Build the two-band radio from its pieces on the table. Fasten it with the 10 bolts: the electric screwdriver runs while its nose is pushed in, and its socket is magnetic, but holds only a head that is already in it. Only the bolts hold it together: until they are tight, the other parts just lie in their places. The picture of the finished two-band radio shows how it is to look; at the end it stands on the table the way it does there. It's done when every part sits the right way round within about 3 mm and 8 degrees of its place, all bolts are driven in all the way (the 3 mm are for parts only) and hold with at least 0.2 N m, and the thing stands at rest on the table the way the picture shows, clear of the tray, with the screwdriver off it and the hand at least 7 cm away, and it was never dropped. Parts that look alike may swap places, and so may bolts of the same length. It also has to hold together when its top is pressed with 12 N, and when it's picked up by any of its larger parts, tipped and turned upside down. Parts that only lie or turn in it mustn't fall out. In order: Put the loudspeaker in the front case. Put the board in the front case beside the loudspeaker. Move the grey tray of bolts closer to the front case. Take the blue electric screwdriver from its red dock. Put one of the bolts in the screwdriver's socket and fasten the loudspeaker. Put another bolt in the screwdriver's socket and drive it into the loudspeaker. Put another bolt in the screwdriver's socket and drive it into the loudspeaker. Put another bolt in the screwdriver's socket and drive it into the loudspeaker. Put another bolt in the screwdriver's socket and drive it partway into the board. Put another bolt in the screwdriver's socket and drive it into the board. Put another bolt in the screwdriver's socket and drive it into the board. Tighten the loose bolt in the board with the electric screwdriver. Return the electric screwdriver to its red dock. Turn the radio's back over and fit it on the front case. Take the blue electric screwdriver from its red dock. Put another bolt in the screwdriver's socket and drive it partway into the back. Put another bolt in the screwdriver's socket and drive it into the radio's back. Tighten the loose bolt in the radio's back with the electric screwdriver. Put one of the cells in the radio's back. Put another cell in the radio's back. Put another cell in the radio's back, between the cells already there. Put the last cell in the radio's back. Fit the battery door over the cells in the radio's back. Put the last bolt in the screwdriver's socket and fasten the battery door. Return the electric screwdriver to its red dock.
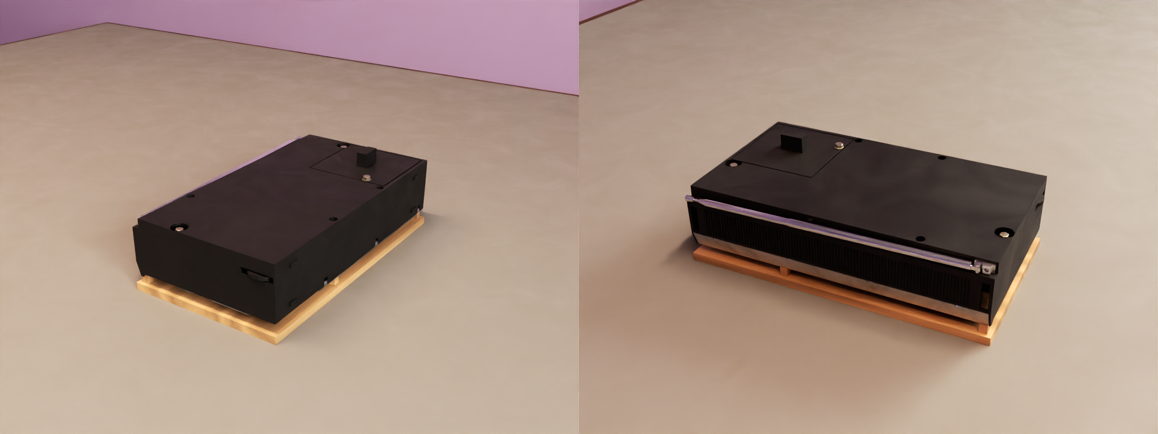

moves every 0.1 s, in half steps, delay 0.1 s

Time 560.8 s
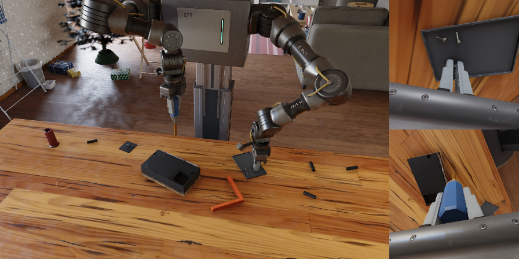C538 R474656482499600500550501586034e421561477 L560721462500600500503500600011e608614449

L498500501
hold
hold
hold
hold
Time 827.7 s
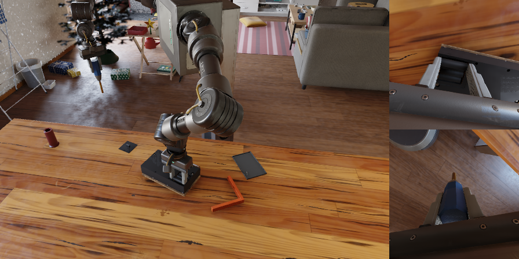C538 R366660580501600500422501437034e370560633 L478705433500600500415500553047e510598393

L501506502
L501506502
L500506500
hold
L502502499
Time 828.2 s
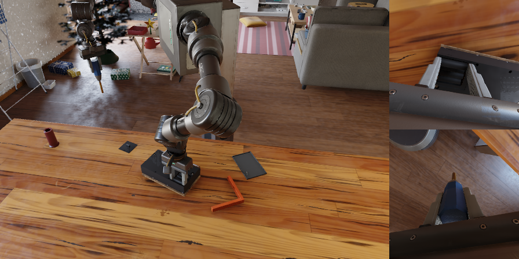C538 R366660581501600500422501437034e370560633 L478707433500600500415500553047e509599393

hold
hold
L500500500
hold
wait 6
L501500502500500500514
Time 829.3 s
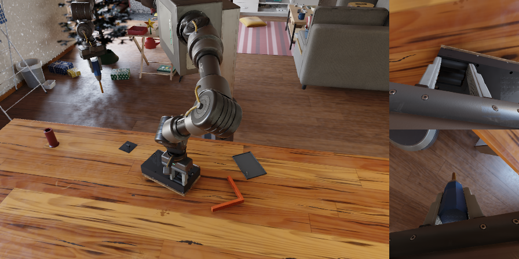C538 R366660580501600500422501437034e370560633 L478707433500600500415500553047e509599393

L501500502500500500511
hold
hold
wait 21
L500498500
L502494503
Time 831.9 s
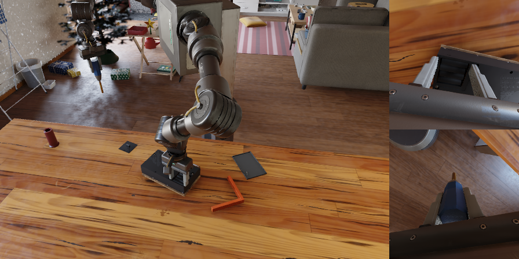C538 R366660580501600500422501437034e370560633 L478707433500600500415500553058e509599393

L503492508500500500460
L502494506500500500460
L501496502500500500460
L502500499
L502502499500500500464
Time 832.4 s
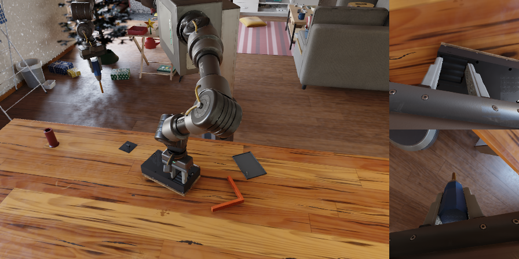C538 R366660581501600500422501437034e370560633 L479706434500600500415500553036e509599393

L500504500
L500504500
L500504500
L500504500
L501506502
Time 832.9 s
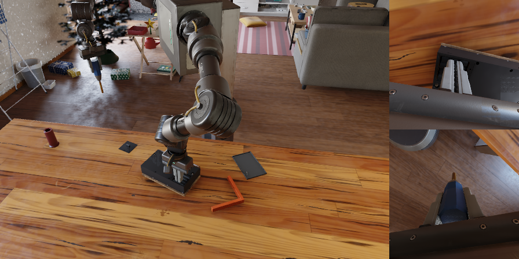C538 R366660581501600500422501437034e370560633 L478707434500600500415500553004e509599393

L501506502
L501506502
L500506500
hold
hold
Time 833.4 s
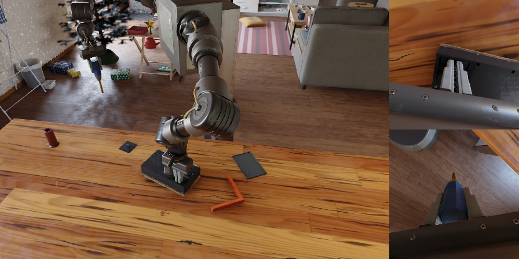C538 R366660581501600500422501437034e370560633 L478708434500600500415500553004e509600394

hold
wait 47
L502500499
L502490499
L500474500500500500506
L491452511
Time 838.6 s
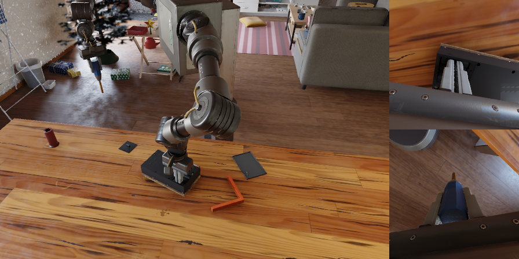C538 R366660581501600500422501437034e370560633 L479708434500600500415500553004e509600394

L478438524500502500508
L454448546500514500500e419502497
L430474563499526498507
L418494574499542498500
L416504578500554500507
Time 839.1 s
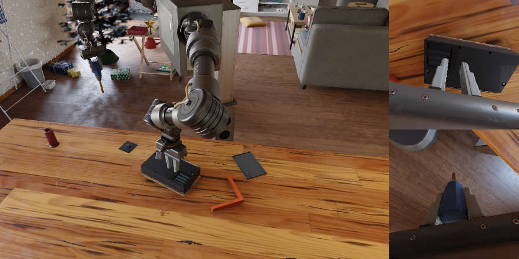C538 R367660581500600500422500437034e371561633 L471697442500600500420500560024e496599393

L422508579500562500500
L427506580500564500507
L428506582500564500500
L426510581500564500507e372512576
L423512581500564500500
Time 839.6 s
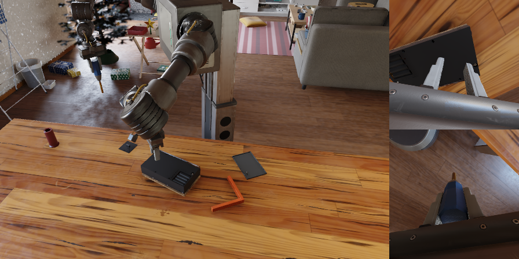C538 R366660580501600500422500437034e371560633 L449699464500600500465500594044e452608409

L423510578500564500506
L426508578500564500500e410502580
L427504580500564500507e407480587
L426508578501560502500e414478590
L423512578501556502507
